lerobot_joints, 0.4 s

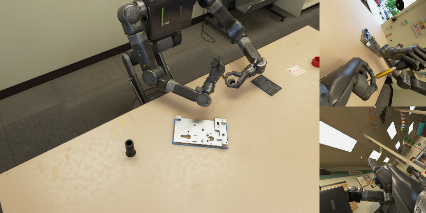R joints 35 -1 -28 62 143 -94 -10, 374 41 248, -87 31 38, 49 69 54, 0, tips 67 94 79, 21 47 84, 5 41 80, -12 38 77, -29 48 78. L joints 33 36 -37 74 123 -76 13, 420 118 86, -65 -76 -3, -72 60 36, 0, tips 18 -38 106, 19 -52 108, 6 -44 69, -10 -41 62, -21 -40 56. Torso joints 272. Base. Camera 1072 -720 1057, -54 35 -77, 54 84 0
{"right_j1.pos": 34.9, "right_j2.pos": -1.2, "right_j3.pos": -27.8, "right_j4.pos": 62.3, "right_j5.pos": 142.5, "right_j6.pos": -94.1, "right_j7.pos": -9.9, "right_grip.pos": 0, "right_thumb_x.pos": 67.3, "right_thumb_y.pos": 94.2, "right_thumb_z.pos": 78.9, "right_index_x.pos": 21.4, "right_index_y.pos": 46.7, "right_index_z.pos": 83.8, "right_middle_x.pos": 5.2, "right_middle_y.pos": 41.2, "right_middle_z.pos": 80.3, "right_ring_x.pos": -11.6, "right_ring_y.pos": 37.6, "right_ring_z.pos": 76.7, "right_little_x.pos": -28.8, "right_little_y.pos": 48.0, "right_little_z.pos": 77.9, "left_j1.pos": 33.2, "left_j2.pos": 36.3, "left_j3.pos": -36.7, "left_j4.pos": 73.7, "left_j5.pos": 122.7, "left_j6.pos": -76.3, "left_j7.pos": 12.8, "left_grip.pos": 0, "left_thumb_x.pos": 17.8, "left_thumb_y.pos": -38.1, "left_thumb_z.pos": 106.4, "left_index_x.pos": 19.0, "left_index_y.pos": -52.1, "left_index_z.pos": 108.1, "left_middle_x.pos": 6.4, "left_middle_y.pos": -44.2, "left_middle_z.pos": 68.6, "left_ring_x.pos": -10.2, "left_ring_y.pos": -41.1, "left_ring_z.pos": 61.6, "left_little_x.pos": -21.2, "left_little_y.pos": -40.4, "left_little_z.pos": 55.7, "t1.pos": 271.6, "forward.pos": 0.0, "left.pos": 0.0, "turn_left.pos": 0.0}

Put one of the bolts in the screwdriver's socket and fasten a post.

{"right_j1.pos": 34.9, "right_j2.pos": -1.2, "right_j3.pos": -27.8, "right_j4.pos": 62.3, "right_j5.pos": 142.5, "right_j6.pos": -94.1, "right_j7.pos": -10.1, "right_grip.pos": 0, "right_thumb_x.pos": 64.3, "right_thumb_y.pos": 95.6, "right_thumb_z.pos": 80.0, "right_index_x.pos": 21.4, "right_index_y.pos": 45.9, "right_index_z.pos": 78.9, "right_middle_x.pos": 5.6, "right_middle_y.pos": 41.4, "right_middle_z.pos": 74.6, "right_ring_x.pos": -11.6, "right_ring_y.pos": 37.6, "right_ring_z.pos": 72.7, "right_little_x.pos": -29.0, "right_little_y.pos": 48.1, "right_little_z.pos": 76.7, "left_j1.pos": 32.6, "left_j2.pos": 36.3, "left_j3.pos": -36.7, "left_j4.pos": 74.6, "left_j5.pos": 122.5, "left_j6.pos": -75.8, "left_j7.pos": 12.9, "left_grip.pos": 0, "left_thumb_x.pos": 17.8, "left_thumb_y.pos": -40.8, "left_thumb_z.pos": 104.9, "left_index_x.pos": 20.0, "left_index_y.pos": -49.2, "left_index_z.pos": 106.0, "left_middle_x.pos": 6.3, "left_middle_y.pos": -44.2, "left_middle_z.pos": 68.7, "left_ring_x.pos": -10.3, "left_ring_y.pos": -41.1, "left_ring_z.pos": 61.5, "left_little_x.pos": -20.7, "left_little_y.pos": -40.4, "left_little_z.pos": 55.8, "t1.pos": 271.7, "forward.pos": 0.0, "left.pos": 0.0, "turn_left.pos": 0.0}
